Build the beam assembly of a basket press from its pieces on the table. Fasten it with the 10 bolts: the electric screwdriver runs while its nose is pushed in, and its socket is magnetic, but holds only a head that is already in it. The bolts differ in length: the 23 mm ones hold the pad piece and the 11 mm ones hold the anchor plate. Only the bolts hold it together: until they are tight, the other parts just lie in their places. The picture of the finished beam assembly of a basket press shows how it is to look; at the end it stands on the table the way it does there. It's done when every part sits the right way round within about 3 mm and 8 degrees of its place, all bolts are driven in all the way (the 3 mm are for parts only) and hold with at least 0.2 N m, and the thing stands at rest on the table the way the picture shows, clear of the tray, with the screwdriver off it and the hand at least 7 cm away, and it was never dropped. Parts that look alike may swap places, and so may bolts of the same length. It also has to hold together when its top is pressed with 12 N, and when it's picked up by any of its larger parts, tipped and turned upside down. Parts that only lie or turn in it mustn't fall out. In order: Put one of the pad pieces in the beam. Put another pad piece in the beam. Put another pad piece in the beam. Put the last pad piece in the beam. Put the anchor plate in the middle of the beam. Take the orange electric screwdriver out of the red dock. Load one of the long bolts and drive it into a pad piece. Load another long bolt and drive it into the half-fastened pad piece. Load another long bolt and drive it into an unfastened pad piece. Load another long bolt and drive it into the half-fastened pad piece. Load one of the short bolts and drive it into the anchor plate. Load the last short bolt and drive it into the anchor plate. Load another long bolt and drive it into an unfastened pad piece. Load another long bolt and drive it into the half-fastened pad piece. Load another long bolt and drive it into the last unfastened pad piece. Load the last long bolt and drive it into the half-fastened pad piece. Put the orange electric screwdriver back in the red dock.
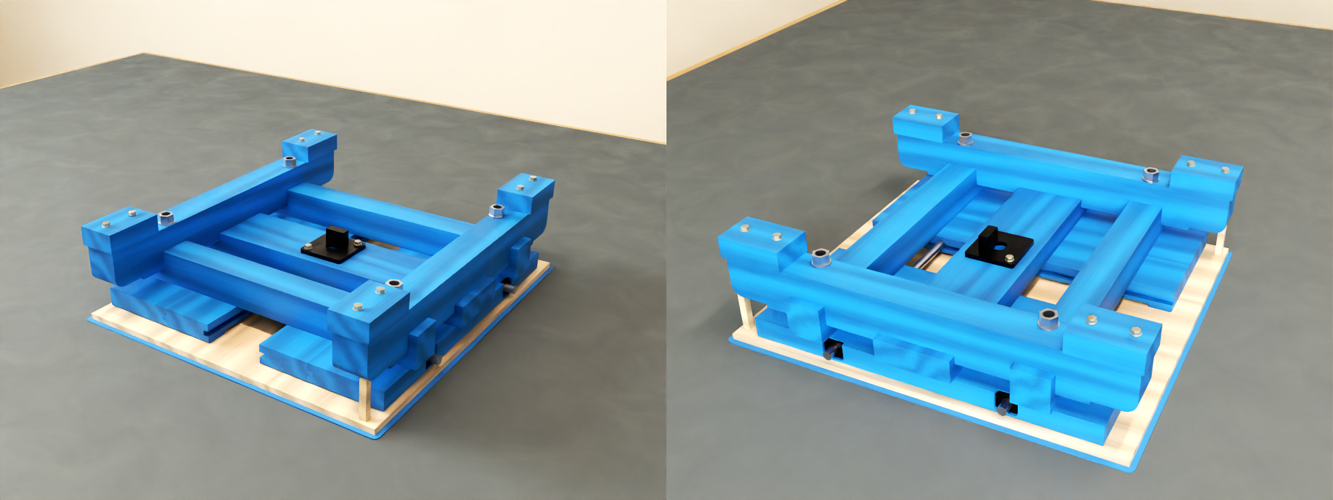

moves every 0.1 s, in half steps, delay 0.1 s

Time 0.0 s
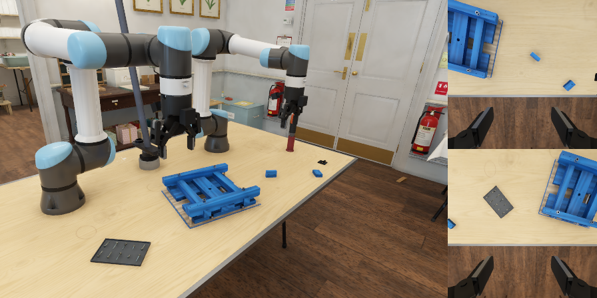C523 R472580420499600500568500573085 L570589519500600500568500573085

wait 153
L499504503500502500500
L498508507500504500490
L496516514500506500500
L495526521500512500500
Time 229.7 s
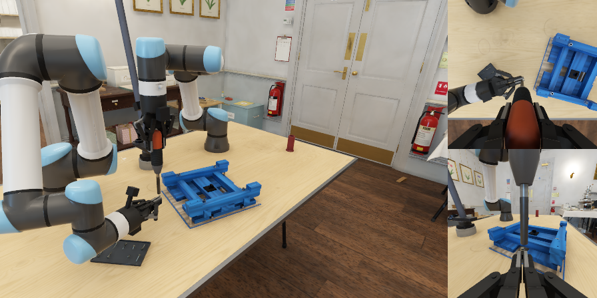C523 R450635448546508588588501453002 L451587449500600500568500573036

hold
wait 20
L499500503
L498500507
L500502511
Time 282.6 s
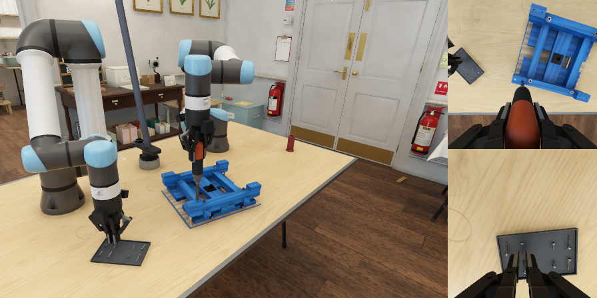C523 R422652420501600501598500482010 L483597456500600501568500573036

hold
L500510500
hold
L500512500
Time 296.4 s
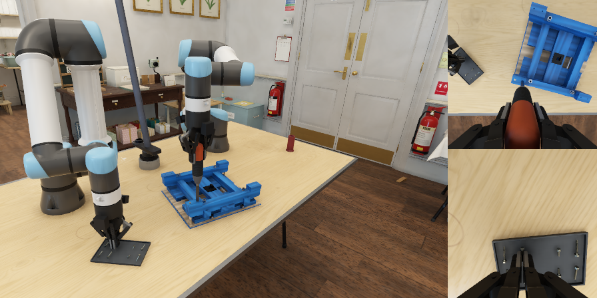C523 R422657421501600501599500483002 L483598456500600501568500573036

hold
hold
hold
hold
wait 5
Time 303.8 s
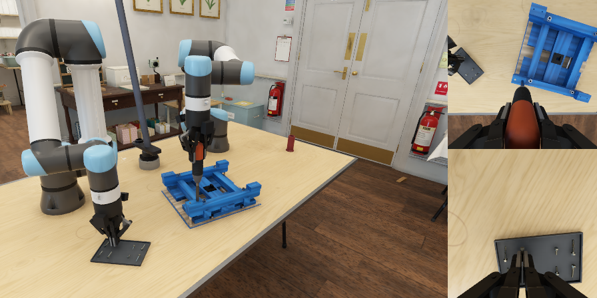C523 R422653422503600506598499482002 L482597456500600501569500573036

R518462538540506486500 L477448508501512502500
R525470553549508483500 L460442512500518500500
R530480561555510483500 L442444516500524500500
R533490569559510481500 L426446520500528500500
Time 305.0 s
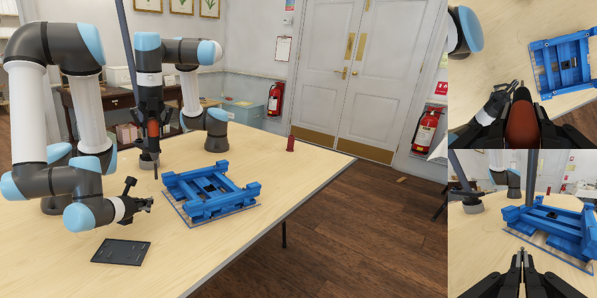C523 R442642462542527587590497457002 L445585467500600501595500530036

R514466527536506487500 L496514501500502500500
R507472514523504492500 L501504502
R503480508513502495500
hold
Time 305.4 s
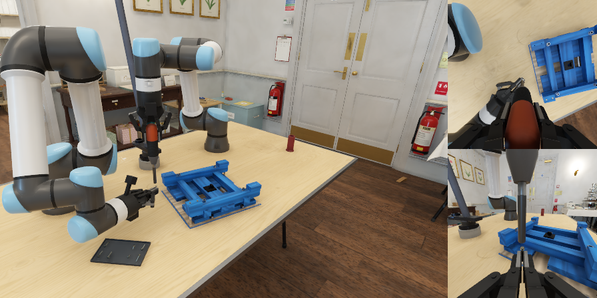C523 R443636466546509588588500453002 L444588467500600501596500529036

hold
R500500500
hold
hold
hold
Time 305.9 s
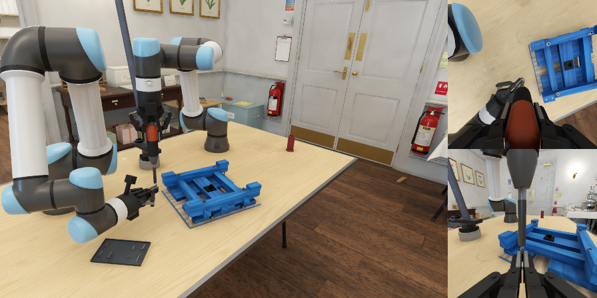C523 R443635466546508588589500454002 L444587467500600501596500529036

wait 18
L501498502
L502500506
R500498500 L502502506
L501504502
L500506500
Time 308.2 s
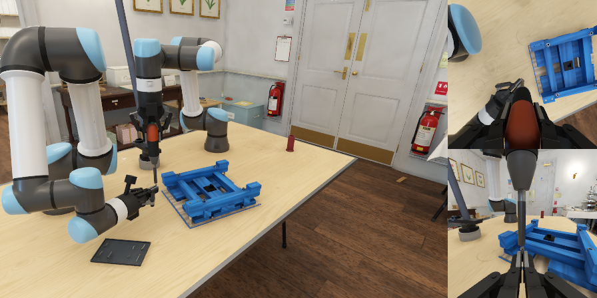C523 R443635466546508588589500454002 L444588468500600501596500529036

L500508500
L500508500
L500512500
L500514500
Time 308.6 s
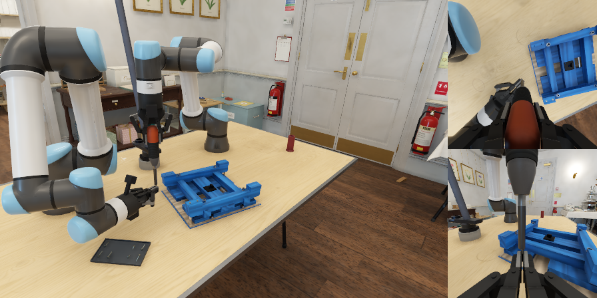C523 R443635466546508588589500454002 L444590468500600501596500529036

L500514500
L500512500
hold
L500504500
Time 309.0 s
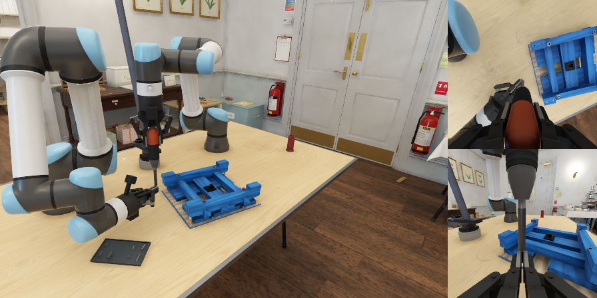C523 R443636466546509588589500453002 L445591468500600501596499529036

L500498500
L501498502
hold
hold
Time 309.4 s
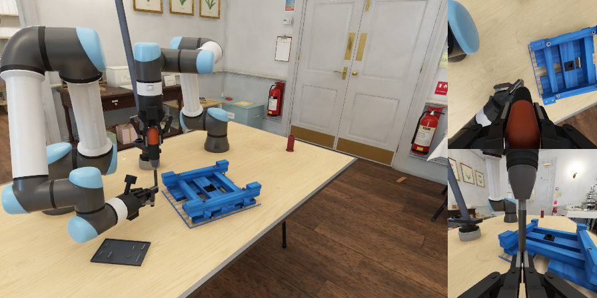C523 R443635466546508588589500453002 L445591468500600500596500529036

hold
hold
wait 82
L498498501
L500496500
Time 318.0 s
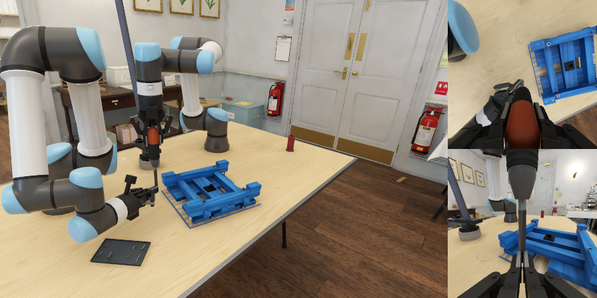C523 R443635466546508588589500454002 L445591468500600500596500529036

hold
R500500500500500500510 L500498500
hold
hold
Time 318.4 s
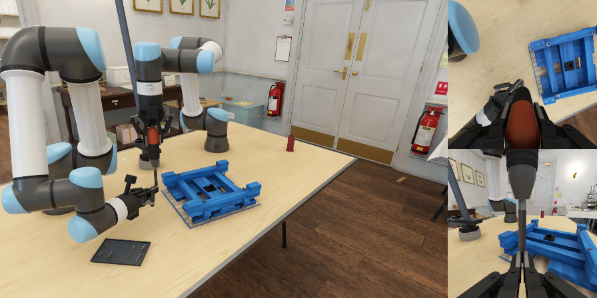C523 R443635466546508588589500454015 L444591468500600501596500529036

hold
hold
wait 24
R499500496 L500496500
R495500491499500498500 L500492500
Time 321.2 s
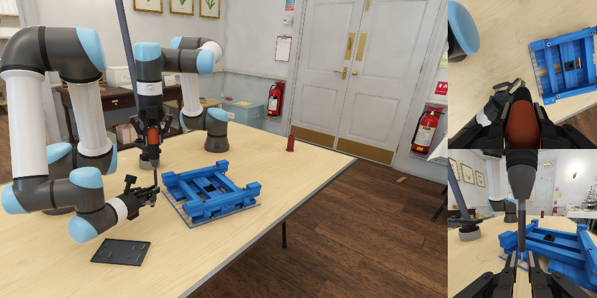C523 R443635466546508588589500454016 L445591468500600501596500529036

R490498482493496492500 L500484500
R484498474483492483500 L499474503
R482498466472486470500 L500464511
R478498463459478457494 L502454523
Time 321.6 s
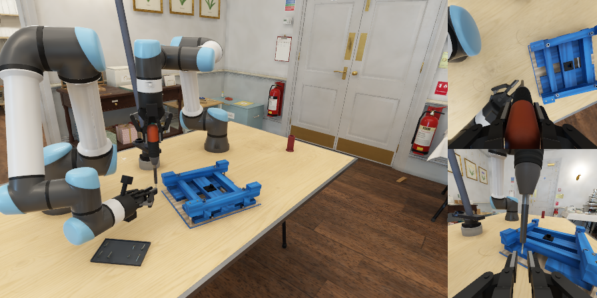C523 R441635461544512589590487458016 L444587469500600501596500529036

R480498462453474451500 L502458542
R482500462449468446500 L501464563
R482502462448464444500 L503478580
R482500462448460442500 L504490590
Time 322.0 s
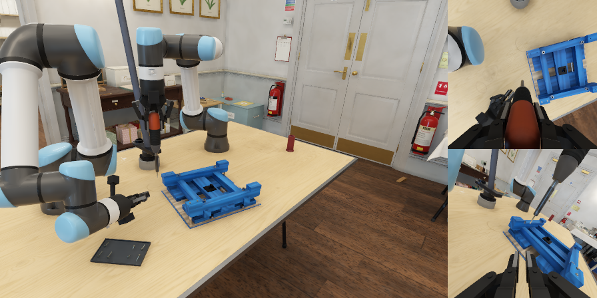C523 R437635453533528590582443488010 L445579479500600500596500529036

R482500462448458444500 L503506588
R484502461452456447500 L501518582
R484504461453454451500 L501526563
R482504460453452451500 L501532546
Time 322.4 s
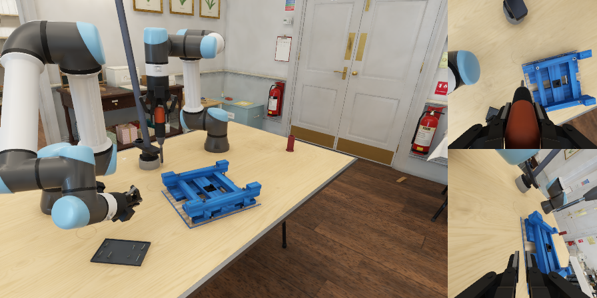C523 R433635444522549584548419535010 L445582498500600500596500529036

R483504459454450453500 L500532525
R485506459454446455500 L500526513
R485506459456444458500 L501518504
R483506459457442462500 L500510500
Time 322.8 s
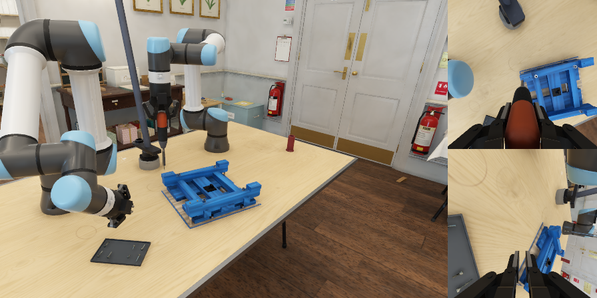C523 R429637435513569571497429570010 L445588503500600501596500529036

R483508459456440465500 L500504500
R485510459456438467500
R485512459458436470500
R485516459459434474500
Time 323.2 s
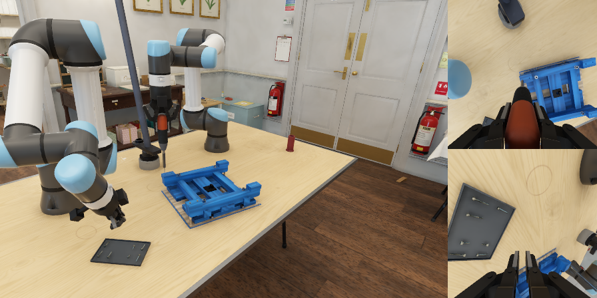C523 R426639425506586551447460575010 L445590503500600501596500529036

R485520459459432479500
R486524460457432481500
R489528468459434487500
R491534474459436491500
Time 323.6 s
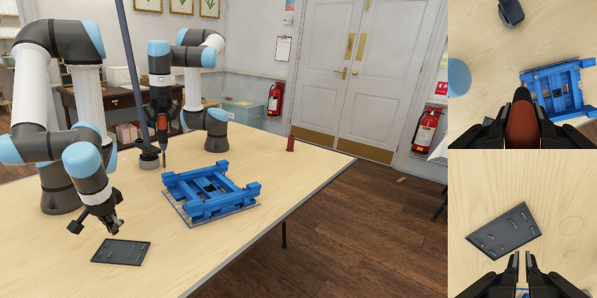C523 R423643416502597526411490545010 L445590503500600501596500529036

R493536479464444494500
R496534489473458497500
R498526494483474500500
R497518499491488499500
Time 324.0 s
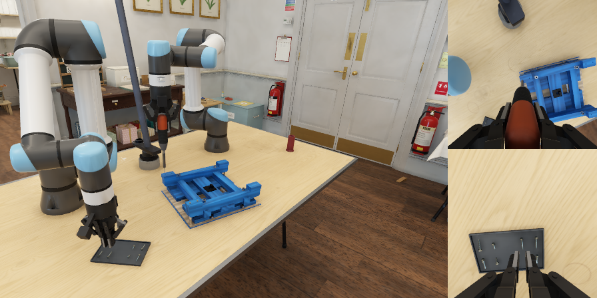C523 R421650412500600504400500510010 L445590503500600501596500529036

R501510502496496499500
R501504502
hold
hold
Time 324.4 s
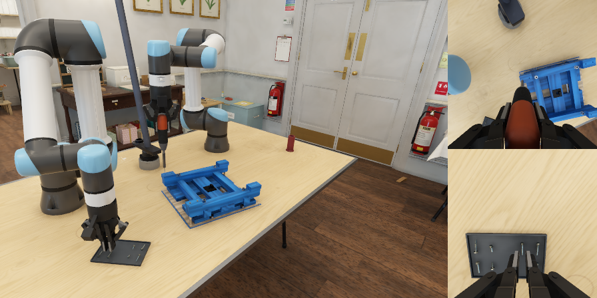C523 R421652412500600501400500506010 L445590503500600501596500529036

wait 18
L502500499
L503502497
L505504496
L504504499
